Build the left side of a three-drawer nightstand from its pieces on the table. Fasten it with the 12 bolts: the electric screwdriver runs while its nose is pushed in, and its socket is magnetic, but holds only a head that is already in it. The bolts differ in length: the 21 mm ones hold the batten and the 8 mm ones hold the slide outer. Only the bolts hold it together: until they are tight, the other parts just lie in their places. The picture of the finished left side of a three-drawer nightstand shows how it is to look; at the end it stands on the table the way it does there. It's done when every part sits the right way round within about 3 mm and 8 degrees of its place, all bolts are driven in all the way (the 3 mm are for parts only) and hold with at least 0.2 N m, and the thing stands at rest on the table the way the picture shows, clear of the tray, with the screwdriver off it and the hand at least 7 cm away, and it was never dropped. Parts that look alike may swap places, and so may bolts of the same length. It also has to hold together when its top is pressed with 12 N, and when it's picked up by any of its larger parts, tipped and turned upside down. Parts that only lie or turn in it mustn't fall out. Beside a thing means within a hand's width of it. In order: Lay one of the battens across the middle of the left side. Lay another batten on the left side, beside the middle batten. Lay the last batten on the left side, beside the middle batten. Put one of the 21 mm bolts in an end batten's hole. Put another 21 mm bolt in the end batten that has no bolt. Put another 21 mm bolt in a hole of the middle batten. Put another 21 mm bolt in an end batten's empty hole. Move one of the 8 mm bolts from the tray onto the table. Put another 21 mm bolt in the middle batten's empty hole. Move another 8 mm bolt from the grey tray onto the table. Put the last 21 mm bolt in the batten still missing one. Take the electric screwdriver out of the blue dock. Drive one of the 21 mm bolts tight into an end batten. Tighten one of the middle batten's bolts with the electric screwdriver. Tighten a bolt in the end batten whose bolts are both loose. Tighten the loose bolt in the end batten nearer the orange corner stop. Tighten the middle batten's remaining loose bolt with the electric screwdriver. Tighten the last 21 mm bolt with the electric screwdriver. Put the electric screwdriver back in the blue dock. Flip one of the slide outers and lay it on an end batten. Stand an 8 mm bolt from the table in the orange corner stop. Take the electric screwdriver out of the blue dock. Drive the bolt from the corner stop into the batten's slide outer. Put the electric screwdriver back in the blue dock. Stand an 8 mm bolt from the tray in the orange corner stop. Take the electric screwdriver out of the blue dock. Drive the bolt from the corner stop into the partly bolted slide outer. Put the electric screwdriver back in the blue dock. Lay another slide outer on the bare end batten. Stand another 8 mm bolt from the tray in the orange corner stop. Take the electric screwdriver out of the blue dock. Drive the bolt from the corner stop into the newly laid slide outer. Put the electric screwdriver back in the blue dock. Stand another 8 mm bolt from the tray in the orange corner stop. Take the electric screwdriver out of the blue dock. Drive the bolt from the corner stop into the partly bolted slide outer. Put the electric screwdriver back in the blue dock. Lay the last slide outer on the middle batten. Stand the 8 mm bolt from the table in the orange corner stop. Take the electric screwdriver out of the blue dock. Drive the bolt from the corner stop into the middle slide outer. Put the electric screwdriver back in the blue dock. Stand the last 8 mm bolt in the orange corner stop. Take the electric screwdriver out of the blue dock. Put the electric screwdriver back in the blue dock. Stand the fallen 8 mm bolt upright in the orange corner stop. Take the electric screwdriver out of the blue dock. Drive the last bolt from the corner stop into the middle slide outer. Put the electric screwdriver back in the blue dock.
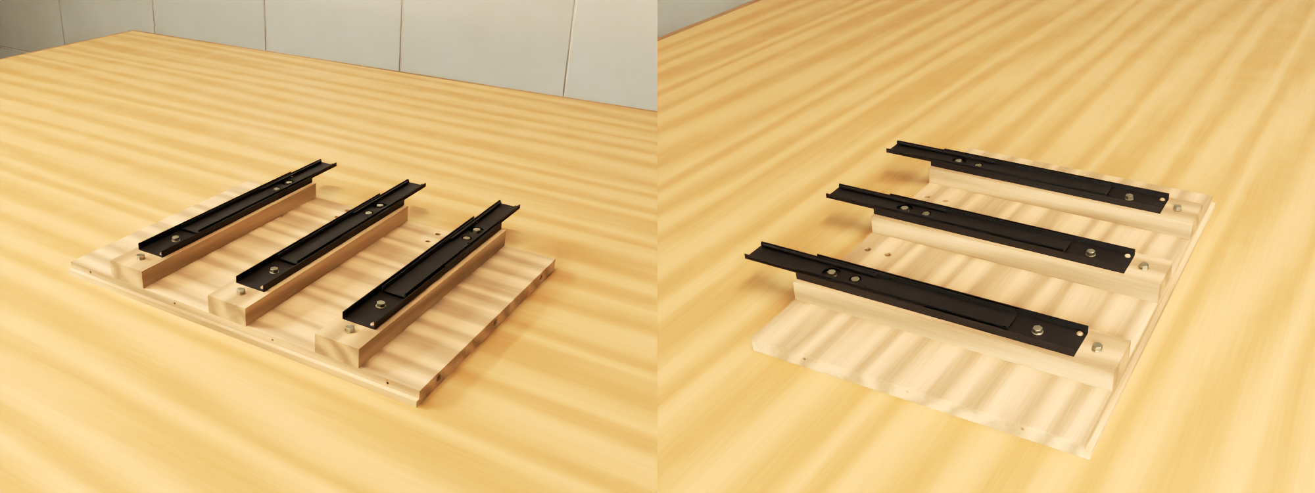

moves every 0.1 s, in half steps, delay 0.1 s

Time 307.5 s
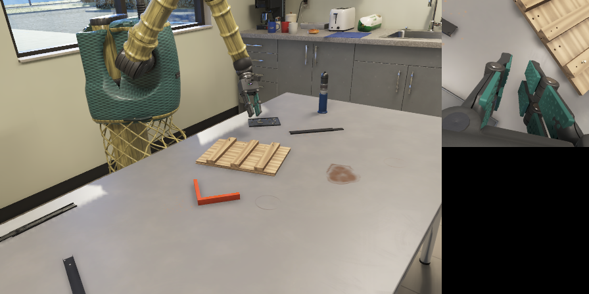C525 R531630615517581444406497467022e472478613

R540522553531448518500
R537526547529448522500
R534530542527448522500e504558417
R530532538523454521500
R523532531519462518504
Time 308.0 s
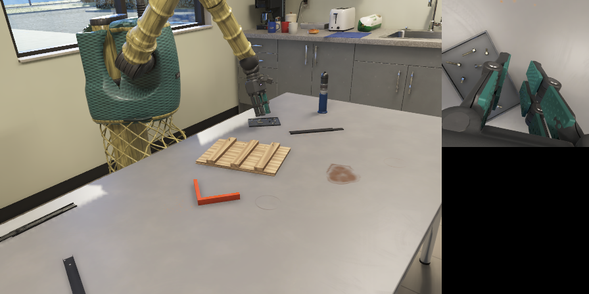C525 R541636629520596478434497425026e469488594

R518528524514468516500
R512520516512474512500
R509516509507482509497
R505512505505490505500
hold
